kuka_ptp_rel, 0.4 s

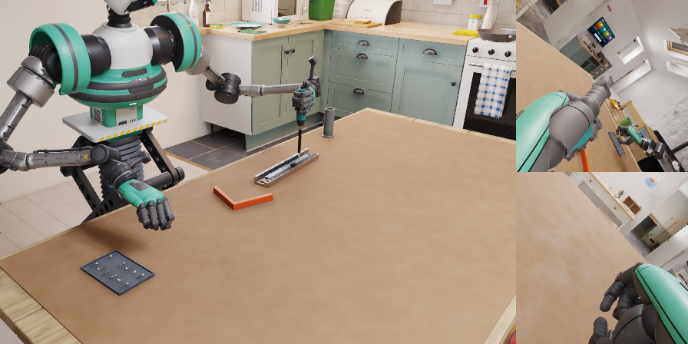R joints 5 49 -16 121 16 -51 32, 511 -252 61, 31 -4 -95, 94 16 30, 1, tips 18 35 106, 18 59 108, 6 43 74, -10 40 66, -22 39 60. L joints 2 46 26 85 135 -90 11, 398 364 247, -27 -96 2, -96 27 2, 0, tips 65 -96 79, 22 -51 85, 5 -48 85, -12 -45 83, -30 -56 81. Torso joints 235. Base. Camera 1334 -843 658, -60 69 -41, 75 66 1

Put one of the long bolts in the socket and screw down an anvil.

R: PTP_REL {A1 -9.41, A2 7.73, A3 11.74, A4 -3.93, A5 18.08, A6 4.97, A7 3.97}
R: GRIP(0.5)
L: PTP_REL {A1 0.07, A2 -0.04, A3 -0.09, A4 -0.17, A5 -0.06, A6 -0.07, A7 -0.13}
